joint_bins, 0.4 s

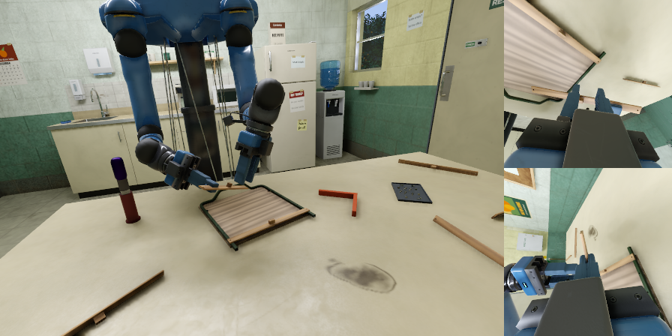R joints -11 11 88 52 -48 8, 633 24 175, 60 71 -35, 13 -52 -84, 3. L joints -2 31 80 23 -109 57, 609 113 175, 1 -36 -93, 73 -63 26, 32. Torso joints 687. Base. Camera 1201 37 412, -93 16 -33, 19 98 -8

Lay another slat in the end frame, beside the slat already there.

121 140 94 156 164 135 0 128 128 128 128 128 128 86 128 128 128 128
